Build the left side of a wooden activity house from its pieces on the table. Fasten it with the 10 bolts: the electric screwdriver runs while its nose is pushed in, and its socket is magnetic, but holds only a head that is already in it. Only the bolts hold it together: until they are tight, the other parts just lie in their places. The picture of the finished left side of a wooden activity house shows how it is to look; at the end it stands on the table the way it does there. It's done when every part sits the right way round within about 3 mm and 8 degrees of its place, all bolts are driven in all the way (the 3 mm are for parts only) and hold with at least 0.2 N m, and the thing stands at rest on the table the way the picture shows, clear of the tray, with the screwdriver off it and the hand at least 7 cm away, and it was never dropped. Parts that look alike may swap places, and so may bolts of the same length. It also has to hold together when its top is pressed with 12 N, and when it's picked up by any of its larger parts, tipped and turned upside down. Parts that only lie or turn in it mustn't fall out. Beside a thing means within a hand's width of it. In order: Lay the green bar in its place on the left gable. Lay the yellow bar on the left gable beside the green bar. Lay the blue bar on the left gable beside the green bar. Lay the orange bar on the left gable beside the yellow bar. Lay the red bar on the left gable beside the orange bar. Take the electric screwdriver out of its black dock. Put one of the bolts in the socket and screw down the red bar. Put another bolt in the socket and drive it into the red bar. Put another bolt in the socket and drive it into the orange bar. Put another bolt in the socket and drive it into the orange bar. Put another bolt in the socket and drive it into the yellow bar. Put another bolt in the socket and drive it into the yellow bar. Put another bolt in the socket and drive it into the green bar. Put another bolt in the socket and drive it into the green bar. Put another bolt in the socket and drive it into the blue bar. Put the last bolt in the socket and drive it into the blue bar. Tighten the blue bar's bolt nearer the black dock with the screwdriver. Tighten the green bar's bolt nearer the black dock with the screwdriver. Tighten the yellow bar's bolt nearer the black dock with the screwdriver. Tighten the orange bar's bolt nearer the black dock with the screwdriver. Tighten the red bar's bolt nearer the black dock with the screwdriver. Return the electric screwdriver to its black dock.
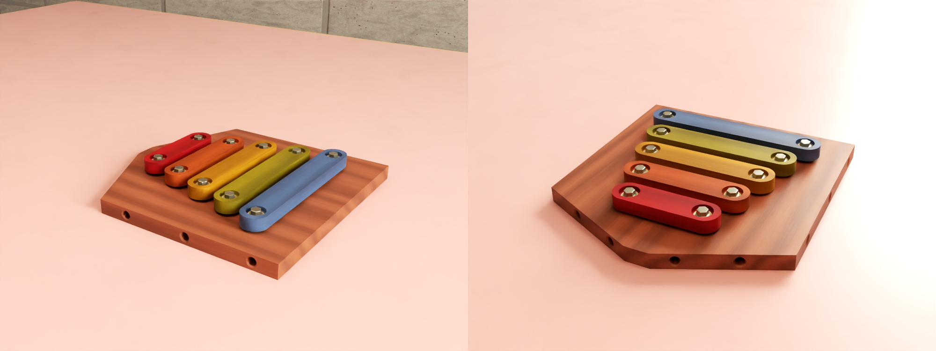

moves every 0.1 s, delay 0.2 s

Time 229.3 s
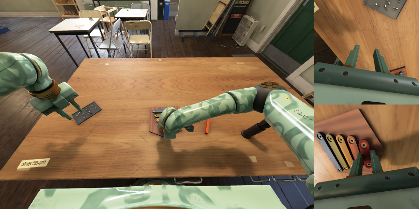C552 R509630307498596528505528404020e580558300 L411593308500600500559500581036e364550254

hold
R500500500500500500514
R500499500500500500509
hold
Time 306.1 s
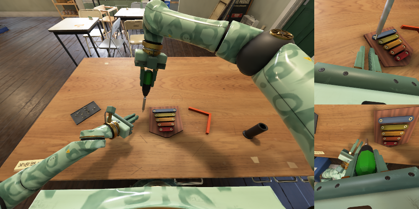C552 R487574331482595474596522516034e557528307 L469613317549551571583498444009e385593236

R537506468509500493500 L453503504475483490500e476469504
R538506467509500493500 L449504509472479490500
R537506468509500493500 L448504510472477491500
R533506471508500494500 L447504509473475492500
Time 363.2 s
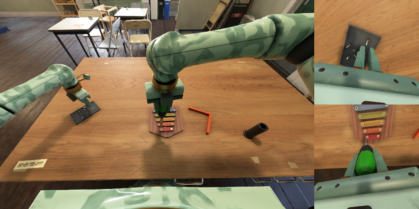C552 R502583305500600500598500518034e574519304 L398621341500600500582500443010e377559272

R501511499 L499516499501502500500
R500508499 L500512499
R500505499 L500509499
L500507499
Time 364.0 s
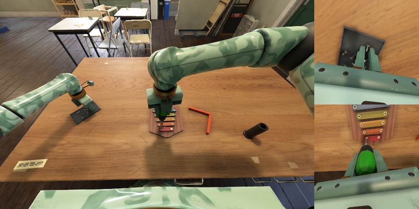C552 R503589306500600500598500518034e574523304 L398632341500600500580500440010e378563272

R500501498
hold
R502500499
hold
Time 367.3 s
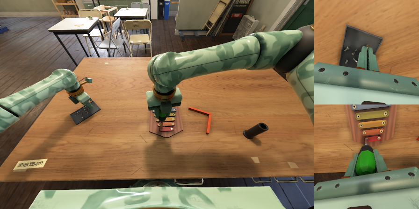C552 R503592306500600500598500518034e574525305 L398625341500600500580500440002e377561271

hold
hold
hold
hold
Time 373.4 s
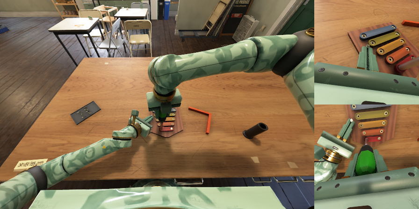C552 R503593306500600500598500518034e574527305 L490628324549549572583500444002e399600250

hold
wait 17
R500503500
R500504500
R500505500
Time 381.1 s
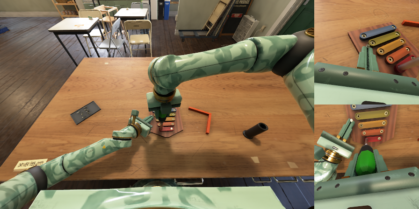C552 R503593306500600500598500518034e574527305 L490628324549549572583500444002e399600250

R498477504499500501500 L499501499
R493476511496500502500 L497496497
R487477521494500504500 L495490494
R481479531492500506500 L490483493
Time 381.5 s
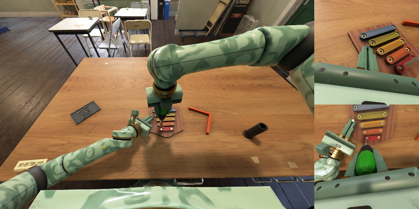C552 R502587306499600500598501519034e574522304 L490628324549549572583500444002e399600250

R477481537490500507500 L483480493
R476482541489500508500 L477479496
R474482542489500508500 L474481499
R476485539491500507500 L477486501
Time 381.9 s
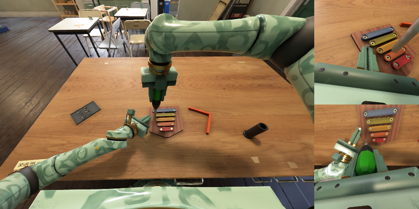C552 R495578318492599488598510518034e569522305 L485622321549550572583500444002e394597249

R479488533492500506500 L483490502
R485494523495501505500 L490494502
R491500511497501503500e482510499
R496503503
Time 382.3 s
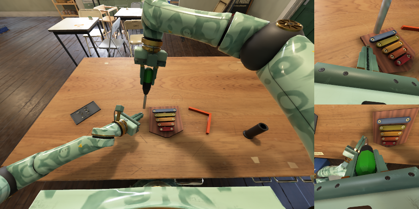C552 R486572334482595473596523516034e554524306 L476616322549550571583500444002e385590248

R499503499e498509501
R499502498
hold
hold
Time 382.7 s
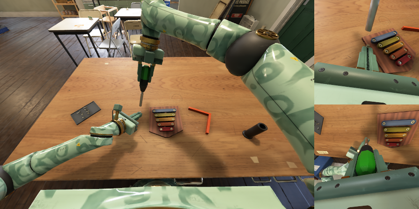C552 R483573337479593471596526514034e549528307 L475616322549550571583500444002e384589249

hold
hold
hold
hold
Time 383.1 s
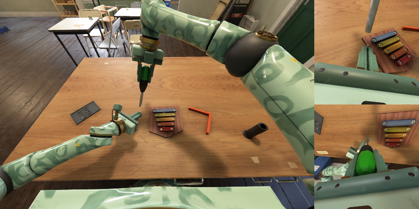C552 R483573337480593471596525514034e549529306 L475615322549550571583500444002e384589249

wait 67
R500500498
R500502496
R501505494
R501507492
R500508492
R499508493
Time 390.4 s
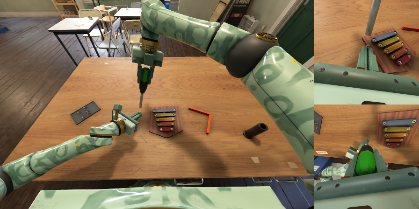C552 R483575336480593471596525514034e551530307 L475615322549550571583500444002e384589249

R499507495
R499505496 L500498499
R499504497
R499504497
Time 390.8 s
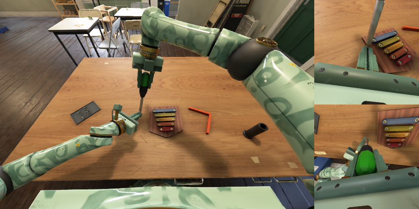C552 R483579333480593471596525514034e553532307 L475615322549550571583500444002e384589249

R499506497
R499507497
R499507497
R499506497
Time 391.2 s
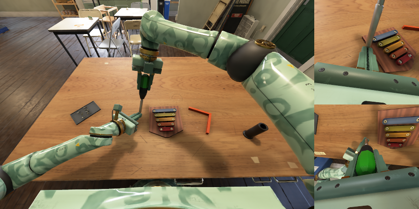C552 R482580332480593471596525514034e553533307 L475616322549551571583500444002e384589249

L501496501
hold
R499501498
R499500499
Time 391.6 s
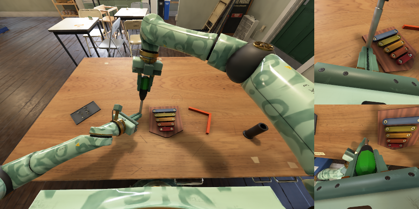C552 R482582332480593471596525514034e553534307 L475616322549551571582499443002e384589249

R500498499
R500497499
R500497499 L501496500501500500500
R500497499 L501497500
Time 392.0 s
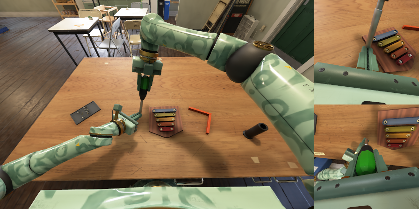C552 R482581332480593471596525515034e553534307 L475616322549551571582499443002e384589249

hold
L500499500
hold
hold
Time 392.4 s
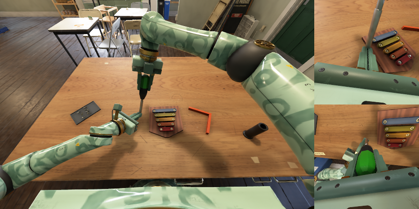C552 R482581332480594471596525514034e553533307 L475615322549550571582500443001e384589249

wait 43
L501500500500500500514
L501500500500500500512
hold
hold
hold
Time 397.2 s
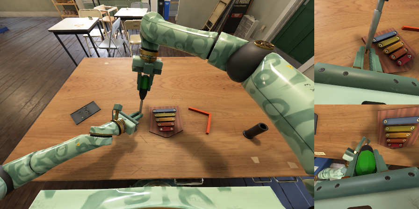C552 R482581332480593471596525514034e553533307 L475615322549550571582500443013e384589249

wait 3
R501497500
R501494501
R502489502 L499499498
R505484502 L496497495
R510482500502500499500 L493495490
R519486494504500497500 L489492484499499499500
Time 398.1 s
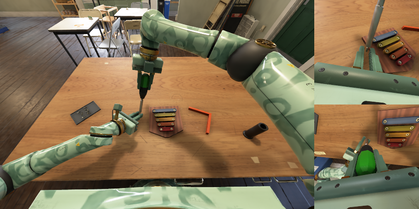C552 R482579333480593470596525514034e553532307 L475615322549550571582500443013e384589249

R528494487507500496500 L484492482496497496495e485490481
R538501479509500494500 L480493486490491490500
R544505473510500493500 L478496492483485483500
R546507471510500492500 L475499499477479477500
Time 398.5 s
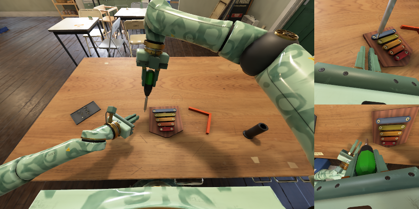C552 R490574331483596476596521516034e561528307 L470613316549551571583497445007e379585244

R544507472510500492500 L473502504473474474500
R540507474509499493500 L473502506471471473500
R534506478508500494500 L473502506471470473500
R523506485505500496500e518501493 L473502506472469474500
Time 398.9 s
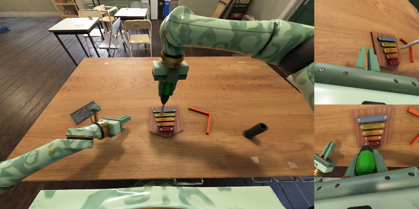C552 R508577320493599492598508518034e581525303 L460612316546558567588458477007e374581239

R512506492502500497500 L472503506472467475500
R505506497 L472503506472466476500
R502505499 L472502506473465477500
R500503499 L473502505475464478500
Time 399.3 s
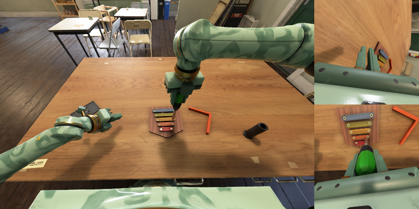C552 R518580313499600500598501518034e589524300 L449613318541568560562430536007e372577237

R500501500501500500500 L473502505475463478500
L473502506475462479500
L473502506476461481500
R500499499 L473501506477460482500e500497504
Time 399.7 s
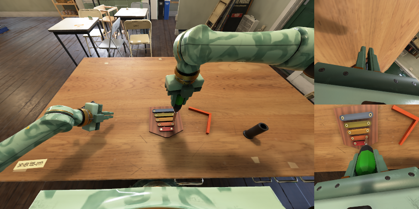C552 R518582313500600500598500518034e590525300 L437614320536577553508441580007e370575237

L472501505478459483500
L472501505479459484500
L473502506479458485500
L473502506480457486500
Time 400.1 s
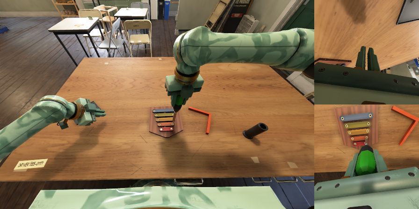C552 R518583314500600501598500518034e590526300 L426615323530585544448476582007e369573239

L473501506481456488500
L472501505481455489500
L472502505482454490500e501497511
L472502506483453491500
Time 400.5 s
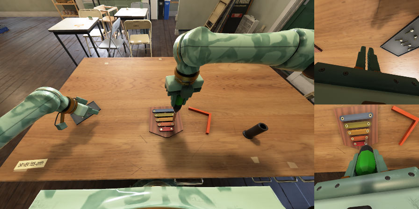C552 R518583313500600501598500518034e590526300 L415616326524591535408509538007e368570243

L473502505484453492500
L472500505486453493500
L472501505486453495500
L472501506487452496500
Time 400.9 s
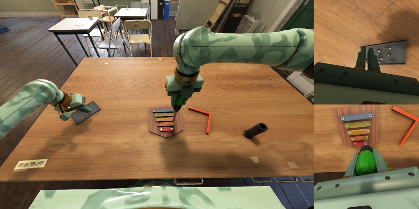C552 R518583313500600501598500518034e590526300 L403617328516596524408524469007e369568247

L473501506488452497500
L472500505489451498500
L473500505489452500500
L473500505490452501500e506499516
